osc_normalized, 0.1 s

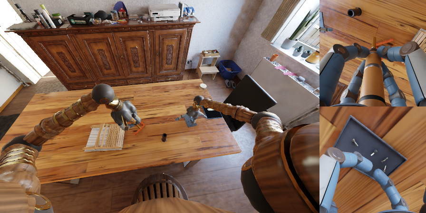R 642 -399 36, 0 1 -100, -100 5 0, 9, tips 0 -15 163, 146 0 158, 0 14 163, -146 0 158. L 482 97 391, 9 -25 -97, -87 45 -19, 23, tips 0 25 178, 22 0 179, 0 -18 179, -21 -1 178. Base. Camera 112 -12 990, 61 -9 -79, -14 -99 0

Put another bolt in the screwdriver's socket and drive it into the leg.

[0.002, -0.001, -0.003, 0.000, 0.000, 0.000, 0.91, 0.000, 0.000, 0.000, 0.000, 0.000, 0.000, 0.000, 0.000, 0.000, 0.000, 0.000, 0.000, 0.000, 0.000, 0.000, 0.000, 0.000, 0.000, 0.91, 0.000, 0.000, 0.000, 0.000, 0.000, 0.000, 0.000, 0.000, 0.000, 0.000, 0.000, 0.000, 0.000, 0.000, 0.000]
